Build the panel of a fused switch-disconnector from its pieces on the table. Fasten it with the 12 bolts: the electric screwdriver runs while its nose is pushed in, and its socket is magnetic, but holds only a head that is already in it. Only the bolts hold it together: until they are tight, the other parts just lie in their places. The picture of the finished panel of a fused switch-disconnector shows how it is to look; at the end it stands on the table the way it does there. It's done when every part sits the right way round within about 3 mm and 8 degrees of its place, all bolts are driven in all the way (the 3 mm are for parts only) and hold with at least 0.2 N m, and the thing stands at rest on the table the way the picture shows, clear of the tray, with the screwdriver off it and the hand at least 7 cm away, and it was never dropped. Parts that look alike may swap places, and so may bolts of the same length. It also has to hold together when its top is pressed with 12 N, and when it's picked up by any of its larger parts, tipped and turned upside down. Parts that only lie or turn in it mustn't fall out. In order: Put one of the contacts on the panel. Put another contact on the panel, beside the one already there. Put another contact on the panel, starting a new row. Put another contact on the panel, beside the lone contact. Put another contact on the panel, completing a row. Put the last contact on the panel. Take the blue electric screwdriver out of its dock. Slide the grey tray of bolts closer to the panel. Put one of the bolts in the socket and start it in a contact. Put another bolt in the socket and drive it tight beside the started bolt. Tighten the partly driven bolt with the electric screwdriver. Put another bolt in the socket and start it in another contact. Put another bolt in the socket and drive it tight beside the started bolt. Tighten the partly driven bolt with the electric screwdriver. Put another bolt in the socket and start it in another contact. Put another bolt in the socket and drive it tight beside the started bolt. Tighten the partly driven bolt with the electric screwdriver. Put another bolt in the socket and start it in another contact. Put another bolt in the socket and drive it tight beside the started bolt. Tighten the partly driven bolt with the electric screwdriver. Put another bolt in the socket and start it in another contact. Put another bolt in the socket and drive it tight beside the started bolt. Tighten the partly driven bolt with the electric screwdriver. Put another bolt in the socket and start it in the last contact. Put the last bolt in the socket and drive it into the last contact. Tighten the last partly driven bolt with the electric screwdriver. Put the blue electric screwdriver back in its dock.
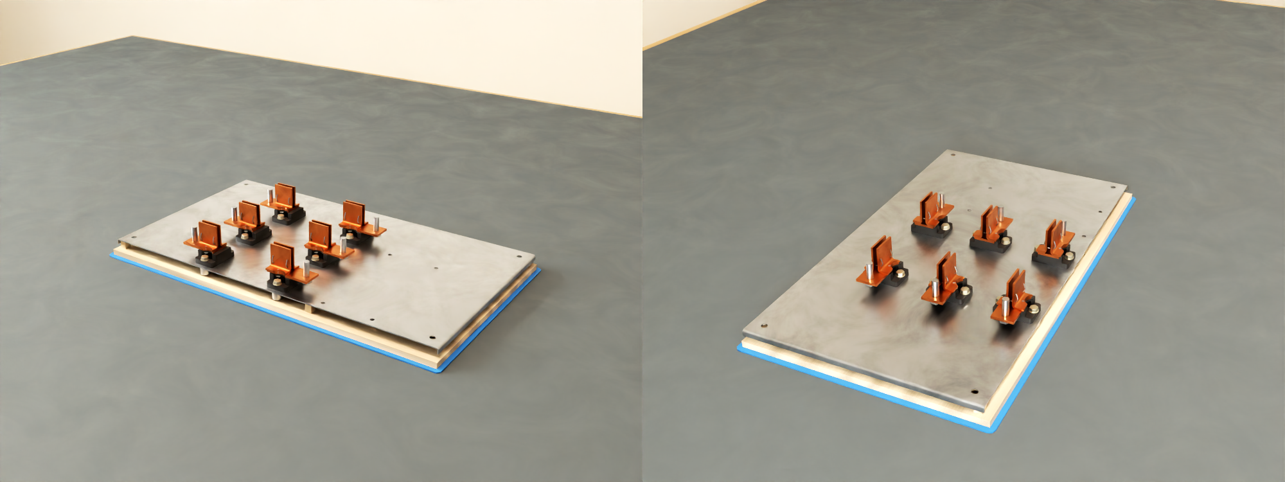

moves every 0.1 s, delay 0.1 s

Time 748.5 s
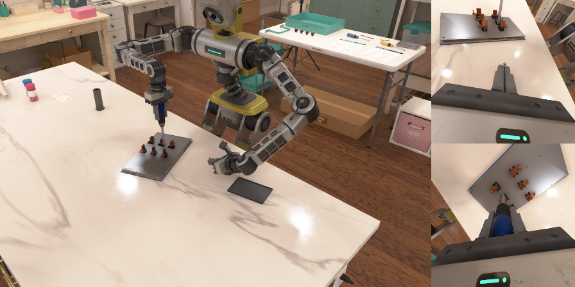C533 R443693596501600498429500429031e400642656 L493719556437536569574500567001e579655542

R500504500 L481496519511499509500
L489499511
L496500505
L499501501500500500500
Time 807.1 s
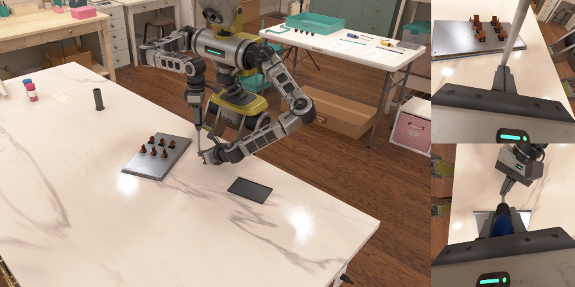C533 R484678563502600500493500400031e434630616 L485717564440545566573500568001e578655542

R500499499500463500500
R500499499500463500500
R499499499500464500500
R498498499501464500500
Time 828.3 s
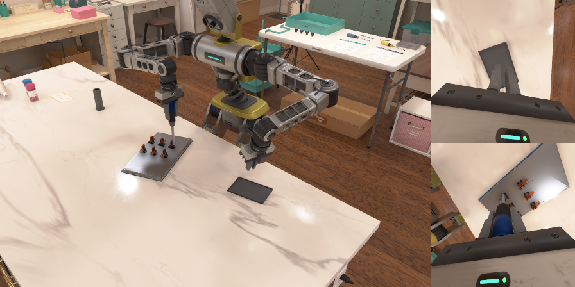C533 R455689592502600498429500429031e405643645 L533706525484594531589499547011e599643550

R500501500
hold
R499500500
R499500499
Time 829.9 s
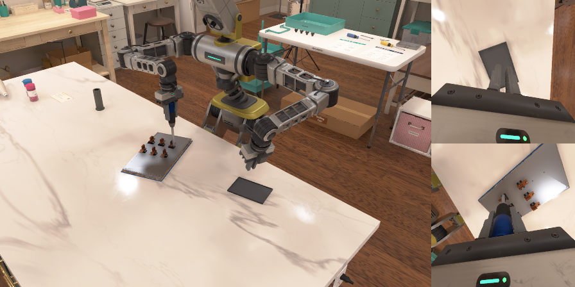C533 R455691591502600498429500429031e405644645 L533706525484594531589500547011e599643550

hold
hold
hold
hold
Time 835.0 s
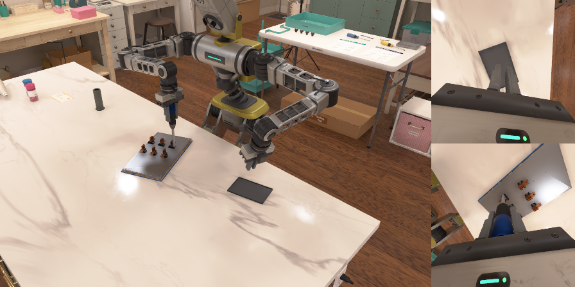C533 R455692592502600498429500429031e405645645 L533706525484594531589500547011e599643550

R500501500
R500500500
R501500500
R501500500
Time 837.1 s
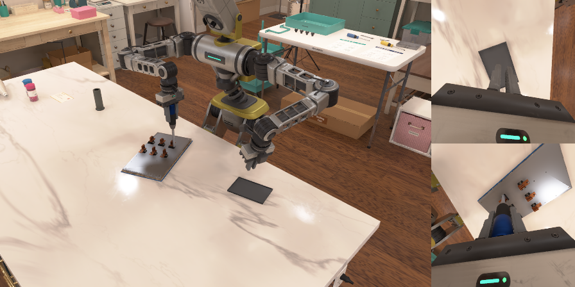C533 R455693592501600498429500429031e405645645 L533706525484594531589500547011e599643550

hold
hold
hold
hold
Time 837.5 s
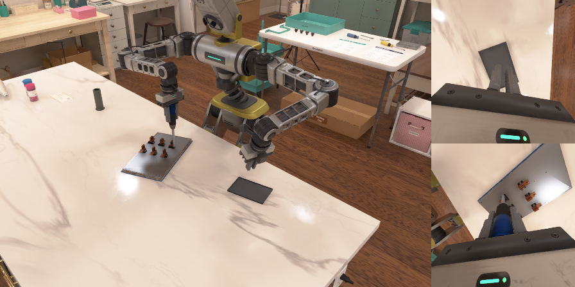C533 R455693592501600498429500429031e405645645 L533706525484594531589500547011e599643550

hold
hold
hold
hold
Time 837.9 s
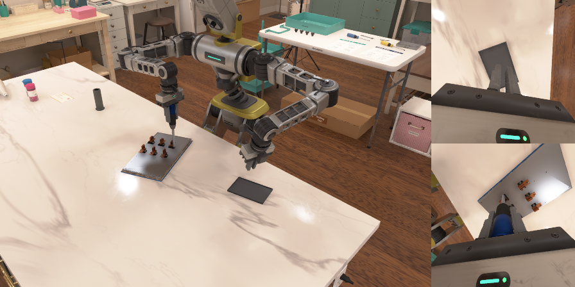C533 R455693592501600498429500429031e405645645 L533706525484594531589500547011e599643550

R500504500
hold
hold
hold
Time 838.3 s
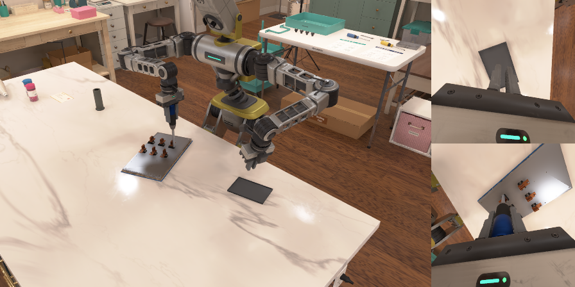C533 R455693592501600498429500429031e405645645 L533706525484594531589500547011e599643550

hold
R499503500
hold
R500504500
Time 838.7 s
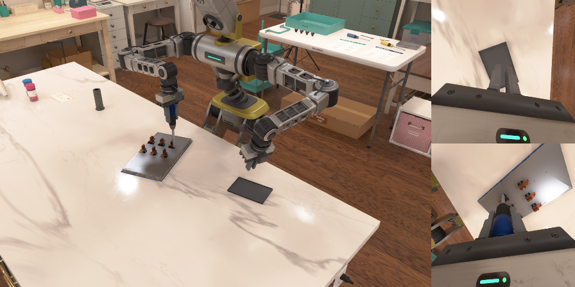C533 R455693592502600498429500429031e405645645 L533706525484594531589500547011e599643550

hold
hold
R500502500
R500501499
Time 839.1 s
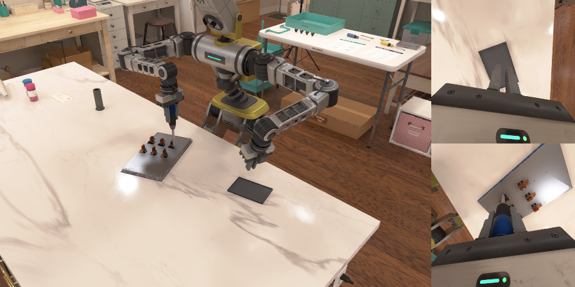C533 R455693592502600498429500429031e405645645 L533706525484594531589500547011e599643550

R500500499
R500499499
R500499499
hold
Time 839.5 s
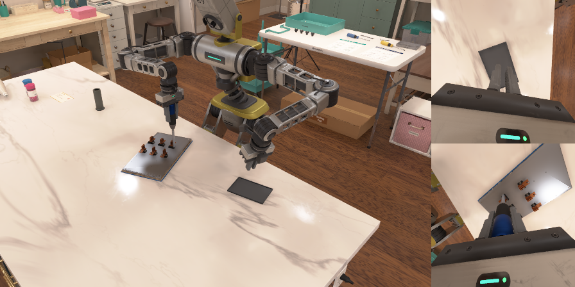C533 R455693592502600499429500429031e405645645 L533706525484594531589500547011e599643550

hold
hold
hold
hold
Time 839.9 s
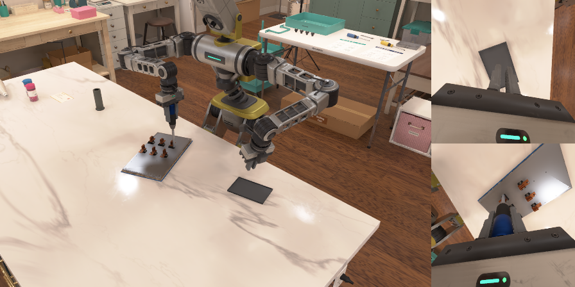C533 R455693591502600499429500429031e405645645 L533706525484594531589500547011e599643550

hold
hold
hold
hold
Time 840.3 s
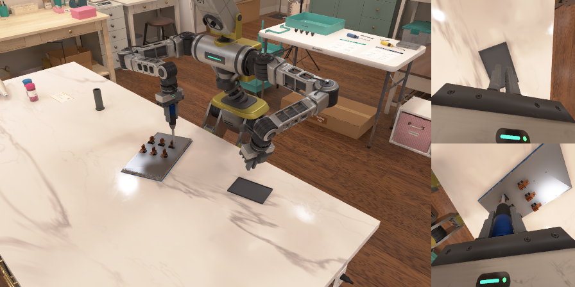C533 R455693591502600499429500429031e405645645 L533706525484594531589500547011e599643550

R500497500
R500491500
R499482500
R495474502
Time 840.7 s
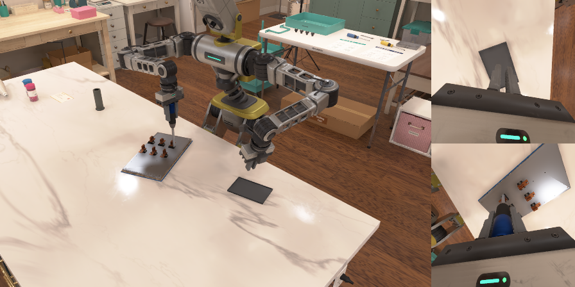C533 R455690591502600498429500429031e405644645 L533706525484594531589499547011e599643550

R489480505
R483499507
R484513506
R492516504
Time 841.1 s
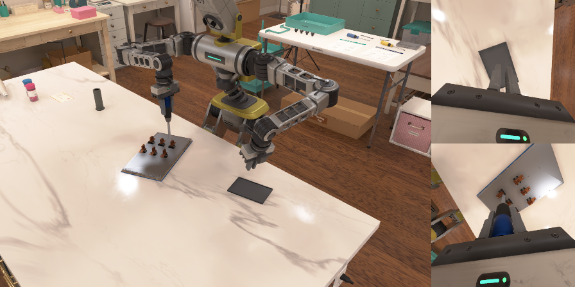C533 R450686593502600498429500429031e403641648 L533706525484594531589500547011e599643550

R499512501
R501507500
R500503500
R500502500
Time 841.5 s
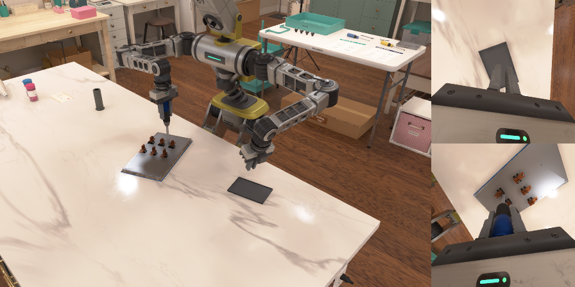C533 R449691594502600498429500429031e402644650 L533706525484594531589500547011e599643550

hold
R500501500
R501500500
R502501499
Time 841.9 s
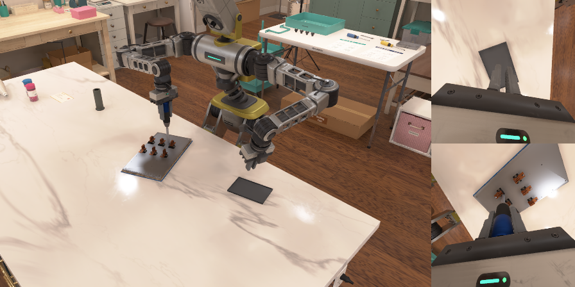C533 R449691594502600498429500429031e402645650 L533706525484594531589500547011e599643550

R502501499
R502501499
hold
R501502500
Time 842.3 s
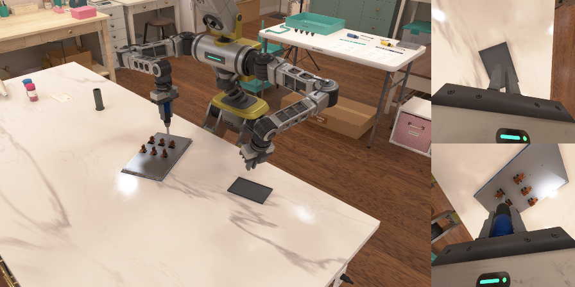C533 R449692594501600498429500429031e402645649 L533706525484594531589500547011e599643550

R500502500
R500502500
R500503500
hold
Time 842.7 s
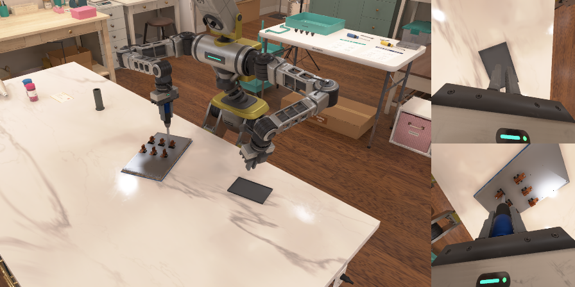C533 R449692594501600498429500429031e402645649 L533706525484594531589500547011e599643550

R500503500
hold
hold
R500502501
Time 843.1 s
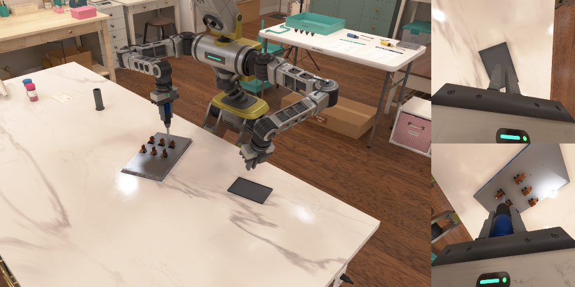C533 R449692594501600498429500429031e402645649 L533706525484594531589500547011e599643550

R500501501
R500500500
R501500500
hold
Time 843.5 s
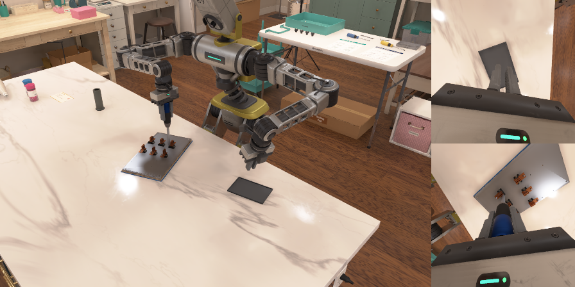C533 R449692594501600498429500429031e402645650 L533706525484594531589500547011e599643550

hold
hold
hold
hold
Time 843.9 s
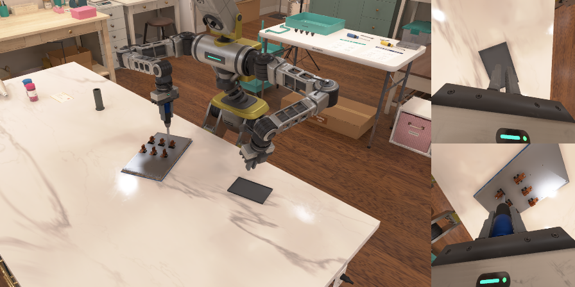C533 R449692594501600498429499429031e402645649 L533706525484594531589500547011e599643550

hold
hold
hold
R500502500
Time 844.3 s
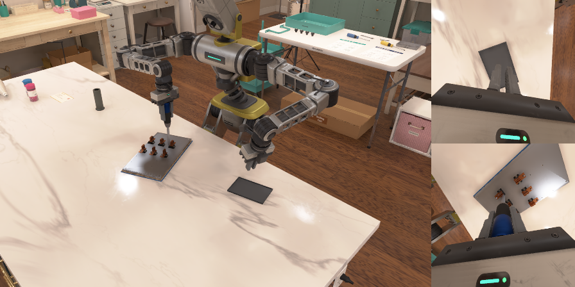C533 R449692594501600498429499429031e402645649 L533706525484594531589500547011e599643550

R500503500
R500504500
R500505500
hold
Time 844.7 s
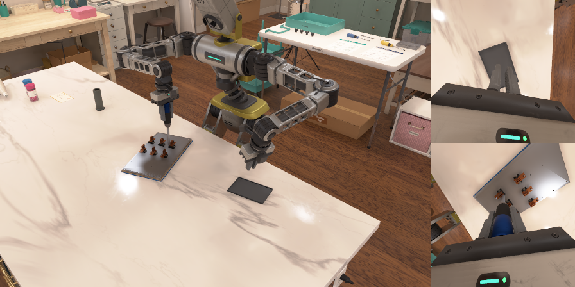C533 R449692594501600498429499429031e402645650 L533706525484594531589500547011e599643550

R500504500
R500504500
hold
hold
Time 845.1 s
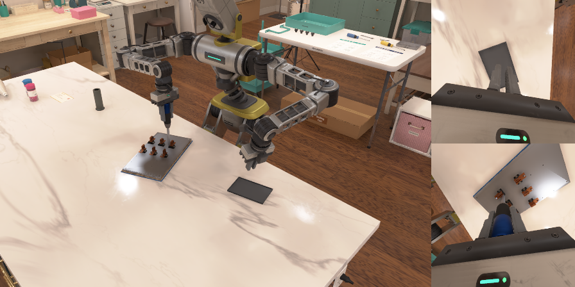C533 R449693594501600498429499429031e402645650 L533706525484594531589500547011e599643550

R499504500
hold
hold
hold
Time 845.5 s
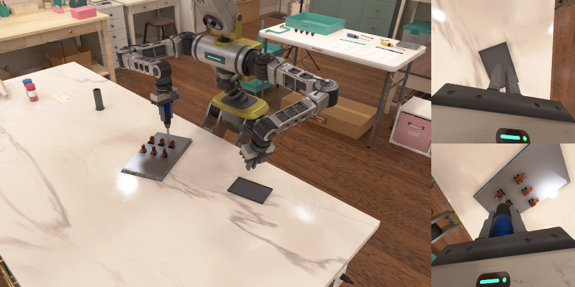C533 R449693594502600498429500429031e402645650 L533706525484594531589500547011e599643550

R500504500
hold
R501504500
hold
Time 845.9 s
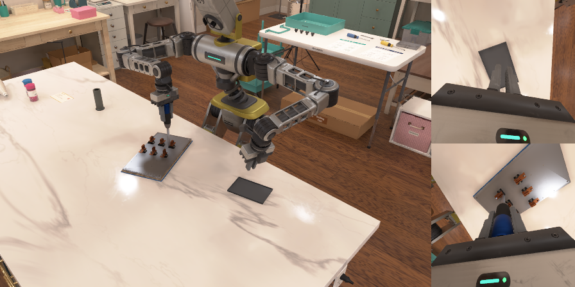C533 R449693594501600498429500429031e402645650 L533706525484594531589500547011e599643550

R500503500
hold
R499504500
hold
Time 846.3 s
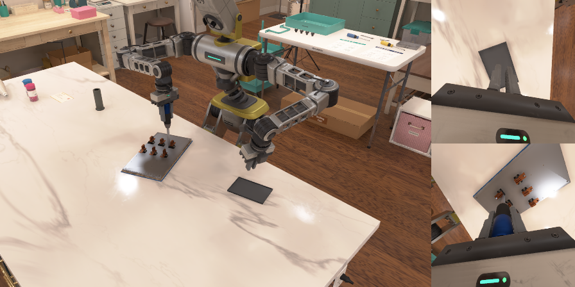C533 R449693594501600498429499429031e402645650 L533706525484594531589500547011e599643550

hold
hold
hold
hold
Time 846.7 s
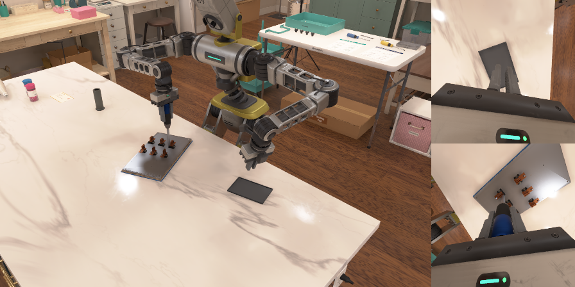C533 R449693594501600498429500429031e402646650 L533706525484594531589500547011e599643550

hold
R500502500
R500501500
R500499500
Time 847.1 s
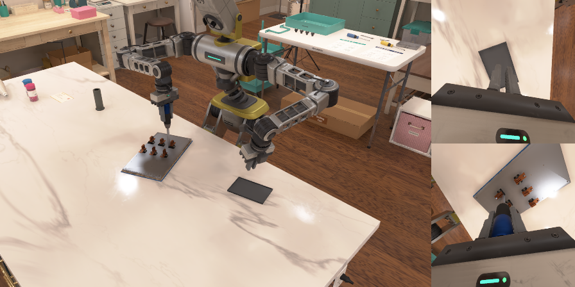C533 R449693594501600498429500429031e402646650 L533706525484594531589500547011e599643550

R499498501
hold
hold
hold
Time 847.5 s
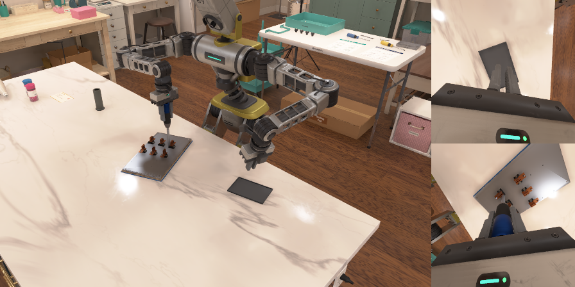C533 R449693594502600498429500429031e402645650 L533706525484594531589500547011e599643550

hold
hold
hold
hold
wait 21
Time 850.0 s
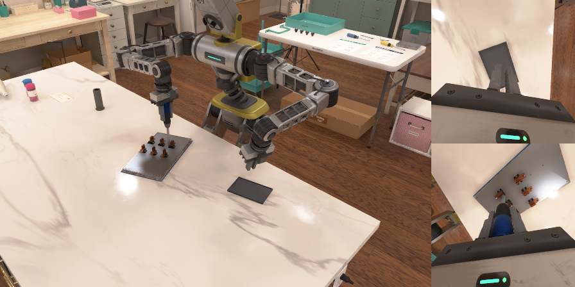C533 R449693594502600498429500429031e402645650 L533706525484594531589500547011e599643550

hold
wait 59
R501496500
R501492500
R500482501
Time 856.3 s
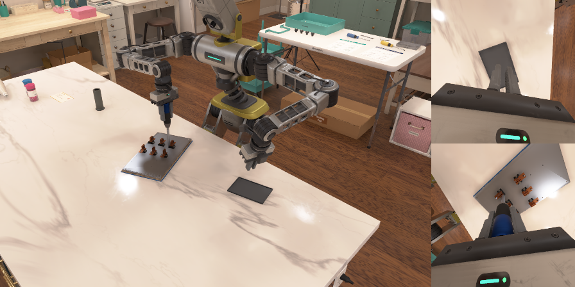C533 R449692594502600498429500429031e402645650 L533706525484594531589499547011e599643550

R498473502
R489472512
R477478526
R468484534
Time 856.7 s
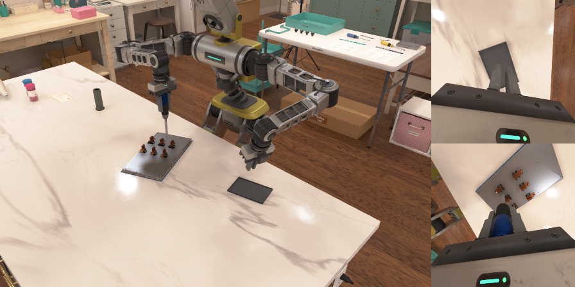C533 R446682597502600498429500429031e401641652 L533706525484594531589500547011e599643550

R465488535
R464490535
R463491535
R463492536
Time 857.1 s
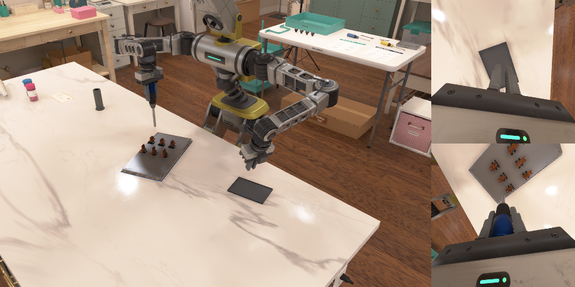C533 R430677612502600498429500429031e395639672 L533706525484594531589500547011e599643550

R462492537
R462492537
R463493536
R463492535
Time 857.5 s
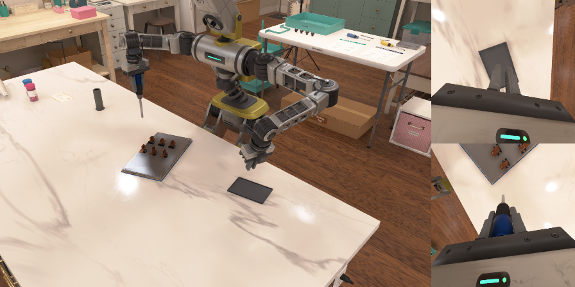C533 R414674628502600498429500429031e395639694 L533706525484594531588500547011e599643550

R464490535
R463489534
R461489534
R461491536
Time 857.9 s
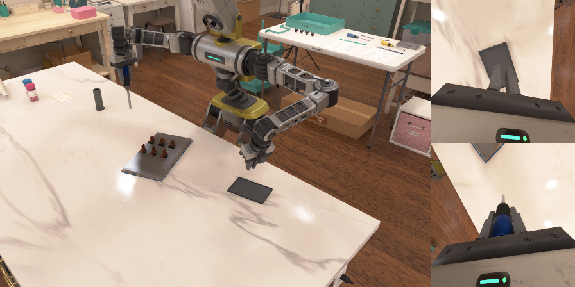C533 R398670643502600498429500429031e400639710 L533706525484594531588500547011e599643550

R464493538
R466493537
R466492534
R465493533
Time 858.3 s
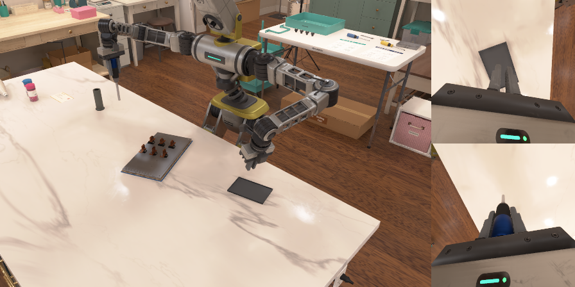C533 R382667658502600498429500429031e405639721 L533706525484594531589500547011e599643550

R465493534
R465492535
R466491536
R466492535
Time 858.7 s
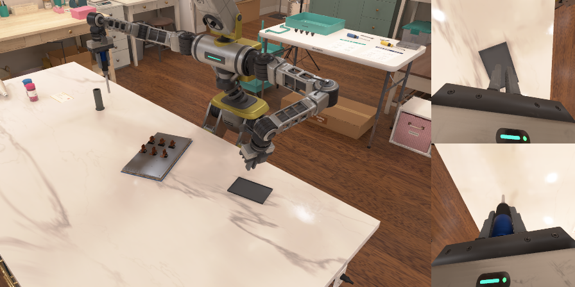C533 R366664673502600498429500429031e408638724 L533706525484594531589500547011e599643550

R465493533e497495496
R466493531 Le501501500
R469494529e495492492
R477497522 Le501503501
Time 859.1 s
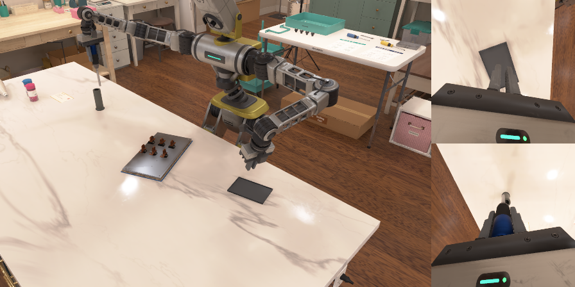C533 R352661687502600498429500429031e407637723 L533706525484594531589500547011e599642550

R486502512e498495496
R494505504 Le501503501
Re501497500
hold
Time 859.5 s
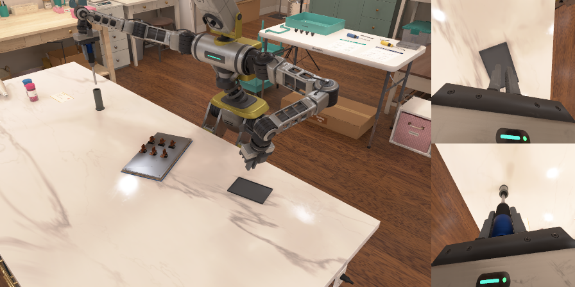C533 R347663692502600498429500429031e406636721 L533706525484594531589500547011e599642550

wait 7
R500499500
hold
hold
hold
hold
R500506499
